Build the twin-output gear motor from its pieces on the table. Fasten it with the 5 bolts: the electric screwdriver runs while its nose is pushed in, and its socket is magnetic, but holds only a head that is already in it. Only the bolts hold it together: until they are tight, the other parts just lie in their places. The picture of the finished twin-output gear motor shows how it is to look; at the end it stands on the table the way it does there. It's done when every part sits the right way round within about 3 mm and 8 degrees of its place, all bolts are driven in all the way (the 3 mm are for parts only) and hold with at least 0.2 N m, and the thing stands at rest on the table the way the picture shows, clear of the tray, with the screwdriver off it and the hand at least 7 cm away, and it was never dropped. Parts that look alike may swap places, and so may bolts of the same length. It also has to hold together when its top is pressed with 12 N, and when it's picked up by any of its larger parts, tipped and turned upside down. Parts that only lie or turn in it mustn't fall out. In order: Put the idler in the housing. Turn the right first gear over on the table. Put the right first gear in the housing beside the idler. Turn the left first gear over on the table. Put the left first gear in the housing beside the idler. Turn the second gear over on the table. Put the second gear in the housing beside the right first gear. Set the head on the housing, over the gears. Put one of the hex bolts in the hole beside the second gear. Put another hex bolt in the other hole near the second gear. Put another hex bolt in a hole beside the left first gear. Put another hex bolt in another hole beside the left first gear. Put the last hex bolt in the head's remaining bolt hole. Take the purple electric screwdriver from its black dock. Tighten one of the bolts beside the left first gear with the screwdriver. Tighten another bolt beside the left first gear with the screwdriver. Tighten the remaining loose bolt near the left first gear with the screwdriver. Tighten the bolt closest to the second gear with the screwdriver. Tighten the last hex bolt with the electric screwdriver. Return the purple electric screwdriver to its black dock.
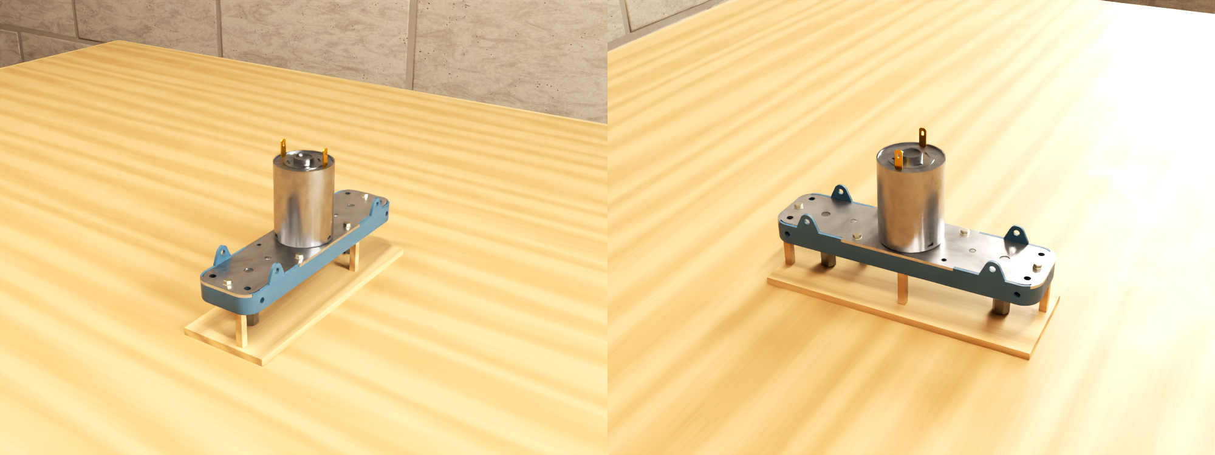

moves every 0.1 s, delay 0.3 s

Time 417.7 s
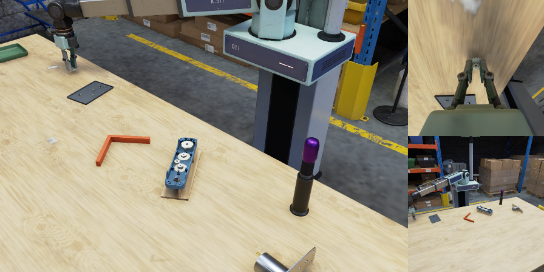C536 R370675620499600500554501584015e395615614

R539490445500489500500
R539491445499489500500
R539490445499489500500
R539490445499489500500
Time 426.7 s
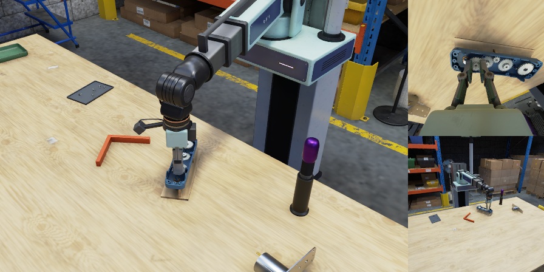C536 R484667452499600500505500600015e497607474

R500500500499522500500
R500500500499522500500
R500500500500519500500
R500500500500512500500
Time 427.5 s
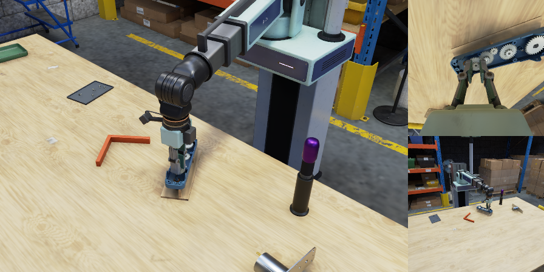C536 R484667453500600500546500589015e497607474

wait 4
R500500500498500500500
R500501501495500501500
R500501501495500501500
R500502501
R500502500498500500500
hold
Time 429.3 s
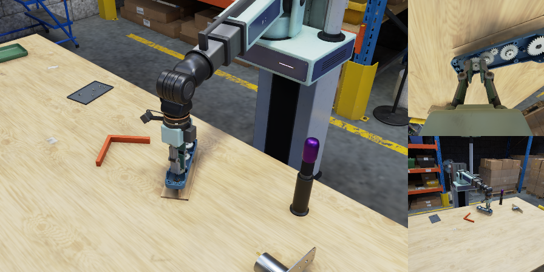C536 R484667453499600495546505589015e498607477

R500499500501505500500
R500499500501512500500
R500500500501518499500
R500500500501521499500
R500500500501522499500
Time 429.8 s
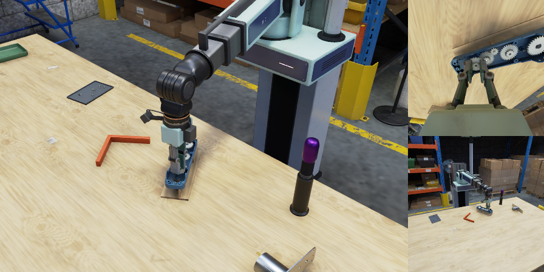C536 R484667453499600495547505588015e498607477

R500500500501522499500
R500500500501522499500
R500500500501522499500
R500500500501522500500
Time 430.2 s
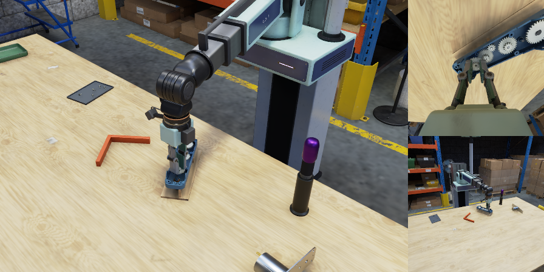C536 R484667453499600496566504575015e498607476

R500500500501522500500
R500500500501522499500
R500500500501522499500
R500500500501522499500
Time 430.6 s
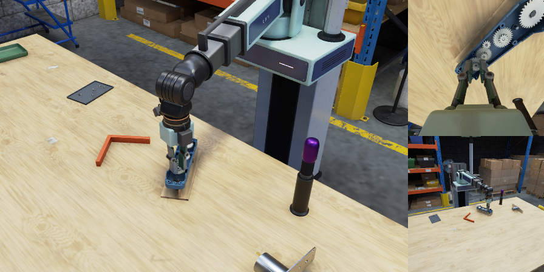C536 R484667453499600498583502555015e497607475

R501500500501522499500
R500500500501522499500
R500500499501522499500
R500500499500517500500
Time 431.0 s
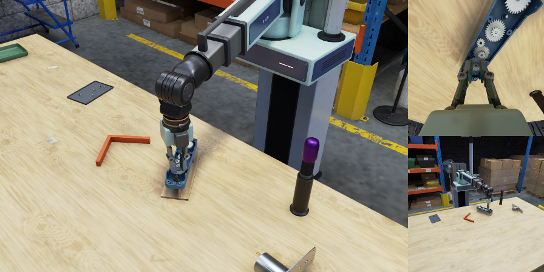C536 R484667453500600499595501532015e497607475

R500500500500510500500
hold
hold
hold
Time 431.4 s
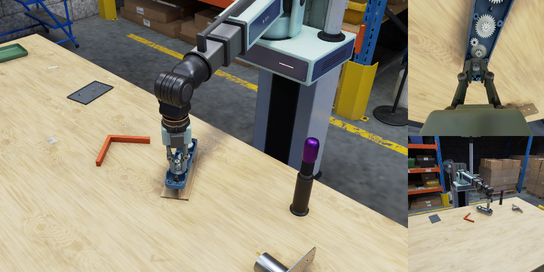C536 R484667453500600500600500508015e497607474

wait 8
R500501500499500500500
R500501500498500499500
R500502500
R500502500
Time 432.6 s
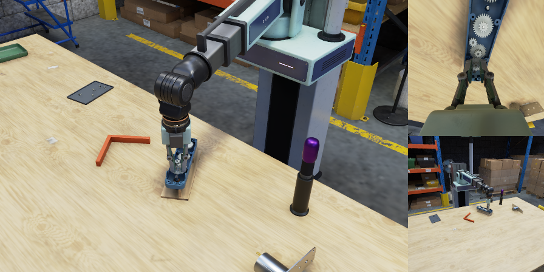C536 R484667453500600500600500504015e497607474

R500502500
R500502500
R500500500
hold
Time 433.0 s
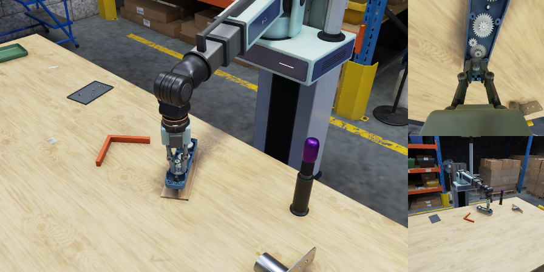C536 R484668453501600498600499504015e496607475

hold
hold
hold
hold
hold
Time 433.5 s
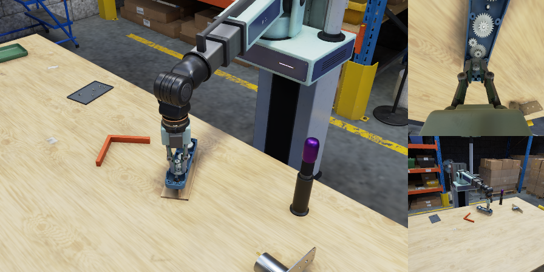C536 R484668453501600498600499504015e496607475

R500499500
R500499500500501500500
R500499500500507500500
R500499500500514500500
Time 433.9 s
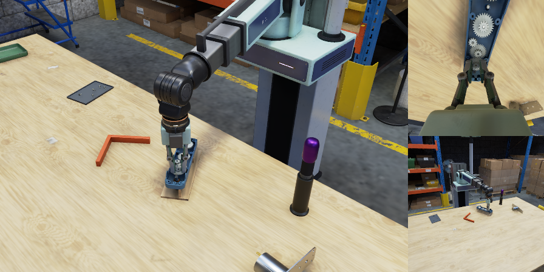C536 R484668453501600498600499504015e496607475

R500499500500519500500
R500500500501522500500
R500500500501522500500
R500500500501522500500
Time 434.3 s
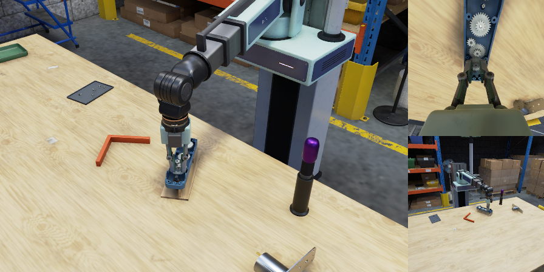C536 R484667453501600498600499494015e496607475

R500500500500522500500
R500500500500522500500
R500500500500522500500
R501500500501522500500
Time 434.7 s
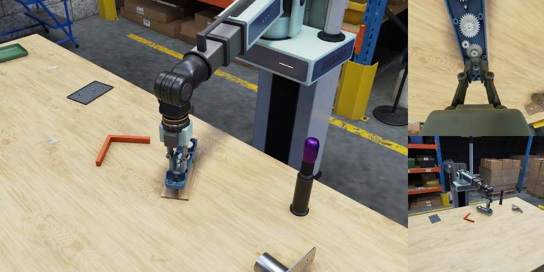C536 R484667453501600499595499469015e497607475

R501500500501522500500
R501500499501522500500
R500500499501522500500
R500500500500522500500
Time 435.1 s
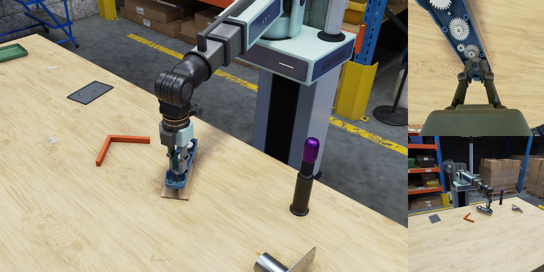C536 R485667453501600499584499445015e497607475

R500500500500522500500
R500500500500521500500
R500500500501515500500
hold
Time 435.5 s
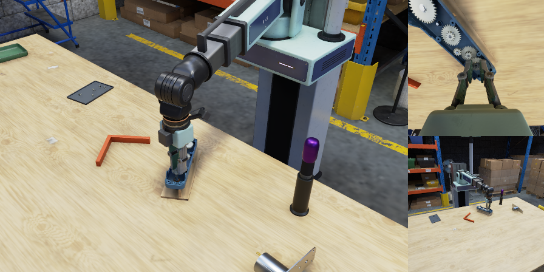C536 R485667453500600500567499426015e497607474

hold
hold
hold
hold
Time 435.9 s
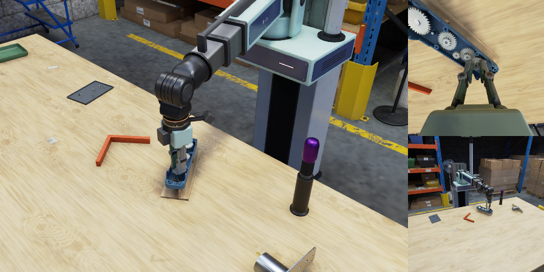C536 R485667453500600500554500416015e497607474

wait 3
R500501500499500501500
R500501500498500501500
R500501500498500501500
R500501500
R500502500
R500502500
R500502500
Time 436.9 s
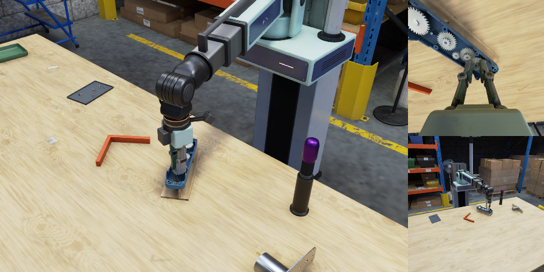C536 R485667453499600499554499416015e497607475

R500500500
hold
hold
hold
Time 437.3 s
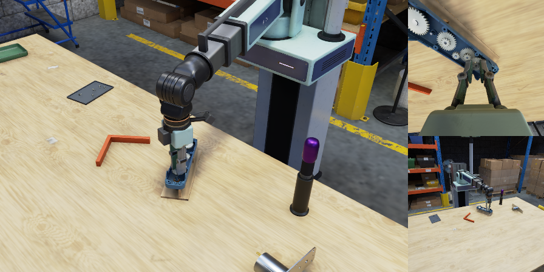C536 R485668453499600498554499416015e497607475

hold
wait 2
R500499500
R500499500500503500500
R500499500500510500500
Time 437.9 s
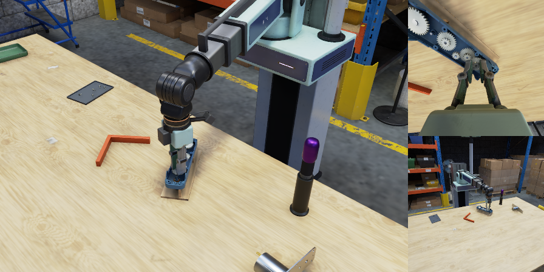C536 R485668453499600498554499416015e498607475

R500499500500517500500
R500500500500521500500
R500500500500522500500
R500500500500522499500
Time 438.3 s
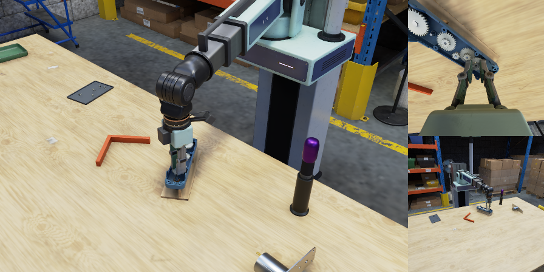C536 R485667453499600498550499414015e498607475

R500500499500522499500
R500500500501522499500
R500500500501522500500
R500500500501522500500
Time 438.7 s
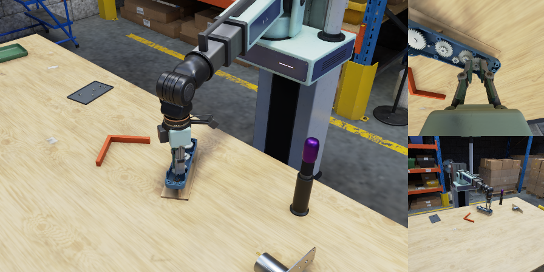C536 R485667453499600499527499404015e498607475

R500500500500522500500
R500500500500522500500
R500500500500522500500
R500500499500522500500
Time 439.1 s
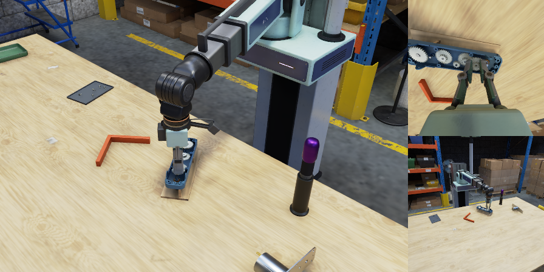C536 R485667453500600500501500400015e497607474

R500500499500522500500
R500500500500522500500
R500500500500518499500
R500500500500512499500
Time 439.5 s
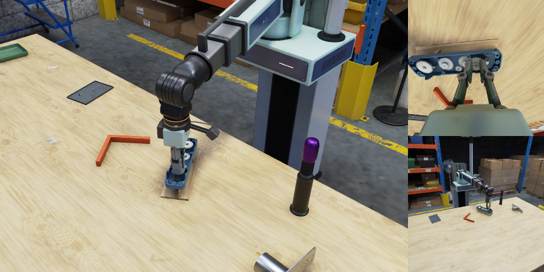C536 R485667453500600500475500403015e497607474

hold
hold
hold
hold
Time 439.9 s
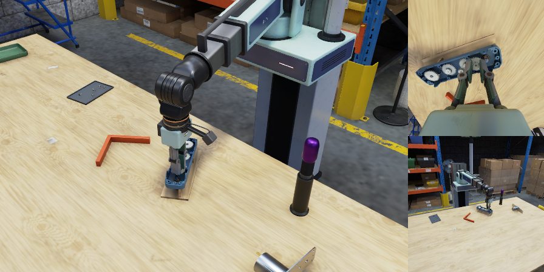C536 R485667452500600500455500411015e497607474

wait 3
R500500500500500501500
R501501500498500502500
R501501501496500504500
R501502501496500503500
hold
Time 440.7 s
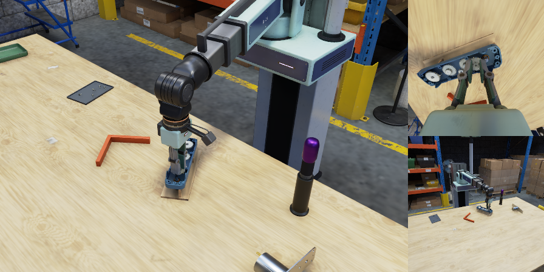C536 R485667452500600499453499412015e497607474

R500500500500500500500
hold
hold
hold
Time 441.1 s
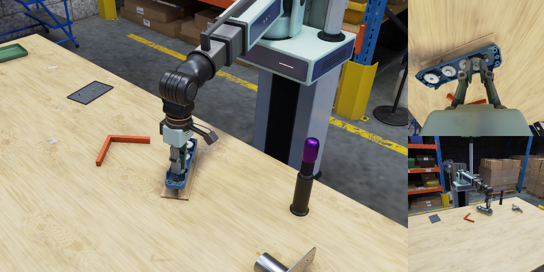C536 R485667453497600496453495412015e499607476

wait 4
R500499500500502500500
R500499500500508499500
R500499500500515499500
R500500500500519499500
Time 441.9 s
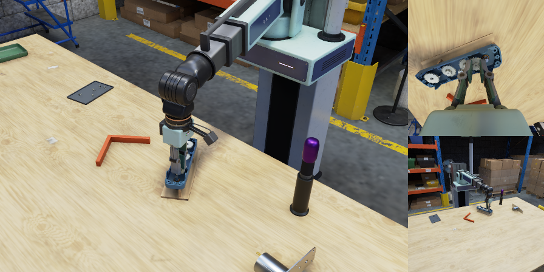C536 R485667453497600497453496412015e499607476

R500500500501521499500
R500500500501522499500
R500500499501522499500
R500500499500522499500
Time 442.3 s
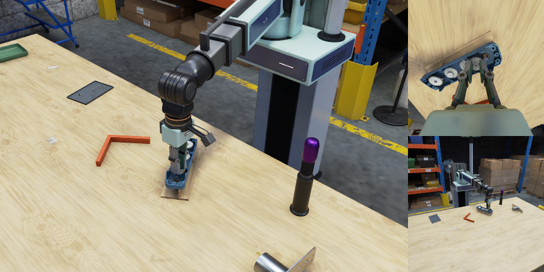C536 R485667453498600497439496421015e498607476

R500500499500522499500
R500500500500522499500
R500500500500522499500
R500500500500522499500
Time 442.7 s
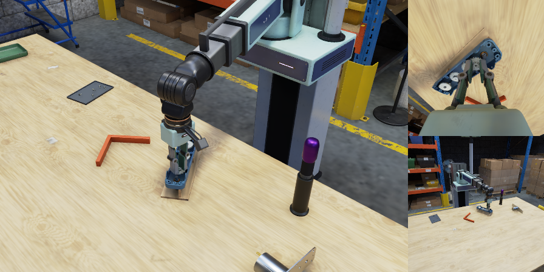C536 R485667452498600499423498436015e498607475

R500500500500522499500
R500500499501522499500
R500500499501522499500
R500500499501522499500
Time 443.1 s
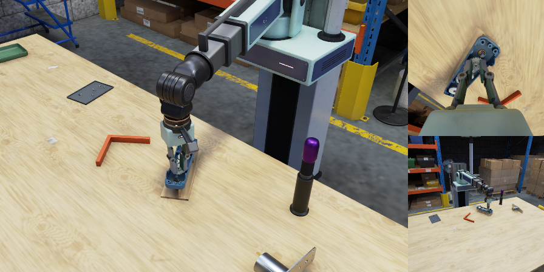C536 R485667452499600499409499459015e498607475

R500500500500520500500
R500501500500514500500
hold
hold
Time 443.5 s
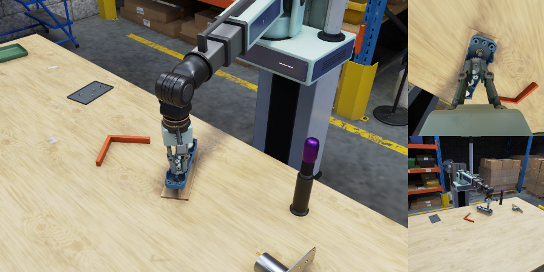C536 R485667452501600500401500487015e497607474

hold
hold
hold
hold
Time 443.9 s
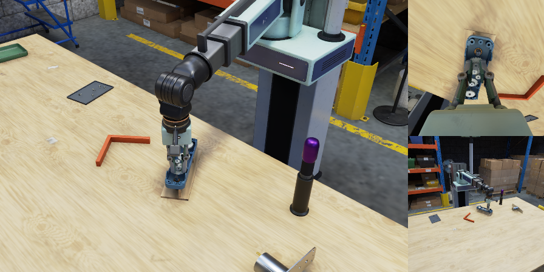C536 R485667452500600500400500496015e497607474

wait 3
R500501500500500501500
hold
R500502499
R500502499501500501500
R500502499
R500502499
R500503500
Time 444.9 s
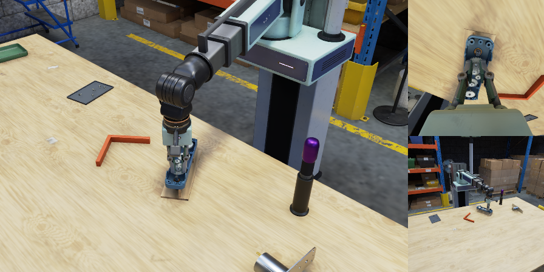C536 R485668452499600500400499496015e498607473

R500500500
hold
hold
hold
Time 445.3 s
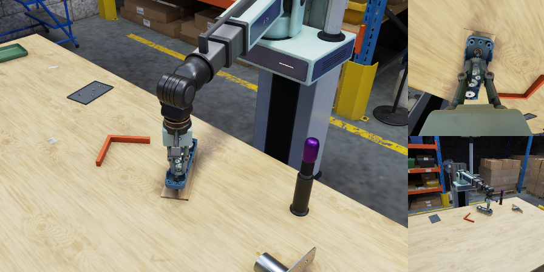C536 R485668452499600501400499496015e498608473

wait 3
R500499500
R500498500500499500500
R500498500500493500500
R500499500500487500500
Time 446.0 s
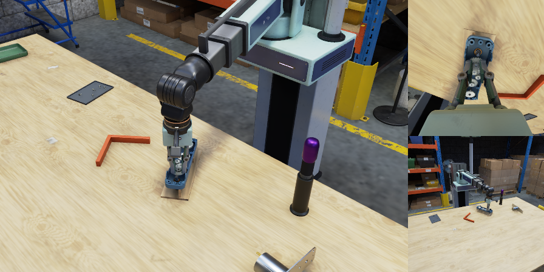C536 R485668452499600501400499496015e498607473

R500500500500481500500
R500500500500479499500
R500500500500478499500
R500500500500478499500
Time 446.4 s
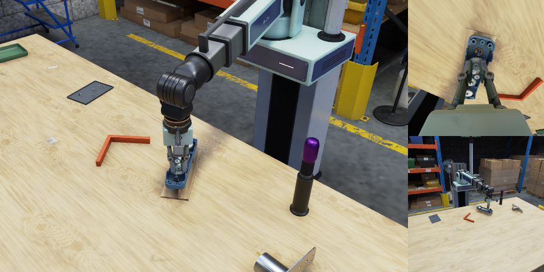C536 R485667452499600501401499483015e498607473

R500500500500478500500
R500500500500478500500
R500500500500478500500
R500500500500478499500
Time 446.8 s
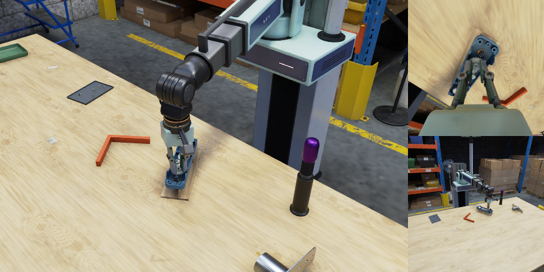C536 R485667452499600501408500461015e498607473

R500500500500478499500
R500500500500478499500
R500500500500479500500
R501500500500479500500
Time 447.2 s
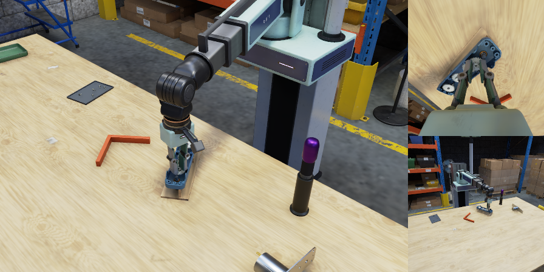C536 R485667452500600500423500436015e497607474

R501500500500478500500
R500500500500479499500
R500500500500485499500
hold
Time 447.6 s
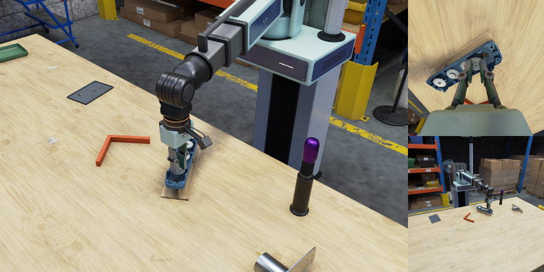C536 R485667452500600500441500419015e497607474

R500500500500497500500
hold
hold
hold
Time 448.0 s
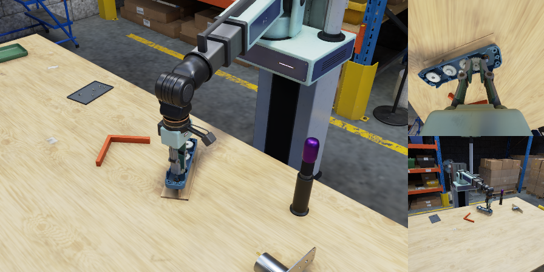C536 R485667452500600500453500412015e497607474

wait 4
R500501501498500500500
R500501501496500500500
R500502501496500500500
hold
R500502500
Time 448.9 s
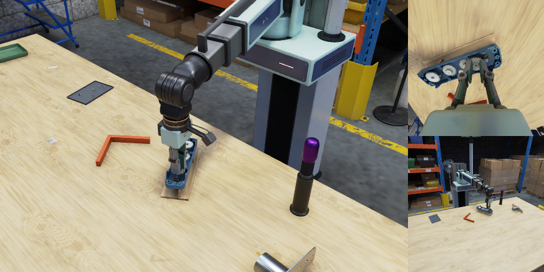C536 R485667452500600499453499412015e497607474

hold
R500500500
hold
hold
